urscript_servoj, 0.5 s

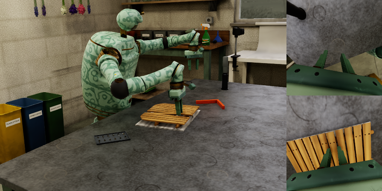R joints 71 60 -52 111 115 -122 -85, 517 -325 808, 8 0 -100, -17 -99 -1, 21. L joints 106 62 -78 105 137 -126 29, 520 328 904, 0 0 -100, -86 -50 0, 42. Torso joints 176. Base. Camera 737 -1828 1314, -25 93 -26, 97 25 -4
servoj([1.2477, 1.0477, -0.9159, 1.9377, 2.0035, -2.1244, -1.4829]) # right
rq_move(207) # right
servoj([1.8537, 1.0746, -1.3669, 1.8368, 2.3965, -2.2032, 0.5001]) # left
rq_move(158) # left
set_torso([0.176])
set_base([0.000, 0.000, 0.0000])

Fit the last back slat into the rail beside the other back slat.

servoj([1.2427, 1.0437, -0.9159, 1.9316, 1.9957, -2.1204, -1.4881]) # right
rq_move(175) # right
set_base([0.000, 0.000, 0.0003])
